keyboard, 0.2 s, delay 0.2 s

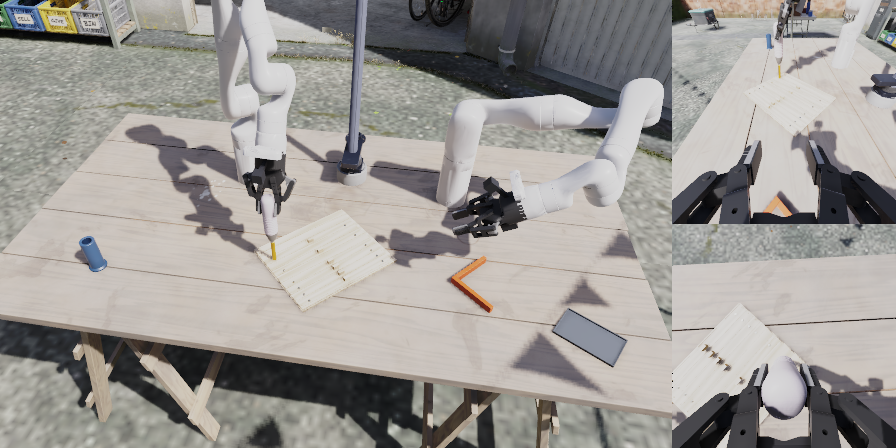R -167 810 942, -8 93 -36, -98 0 22, 35. L 310 810 885, -85 50 14, 16 0 99, 50. Camera 1017, 0 68 73, 100 0 0

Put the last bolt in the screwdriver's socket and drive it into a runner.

R> x10
